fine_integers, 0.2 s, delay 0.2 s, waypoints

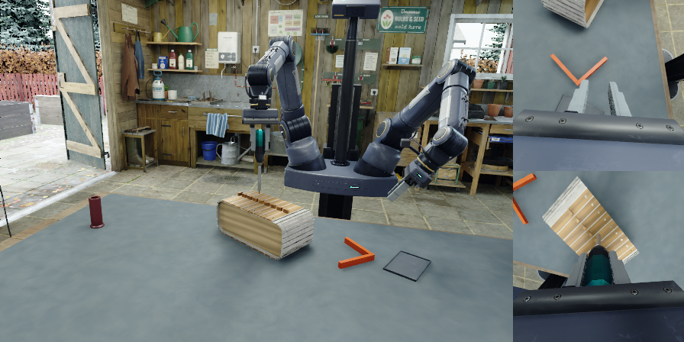R 496 -270 322, 12 5 -99, 36 -93 -1, 31. L 492 153 201, -9 -57 -81, -99 16 0, 30. Base. Camera 1608 -47 567, -94 -20 -28, -21 98 3
49550,-27005,32229,-30561,-5607,-1927,3069,49169,15272,20139,16934,-19978,5468,2960,0,0,0

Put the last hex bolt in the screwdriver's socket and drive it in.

47125,-35906,30699,-30563,-5598,-1966,0,47130,23260,22629,16676,-24402,1811,2960,14,-19,9
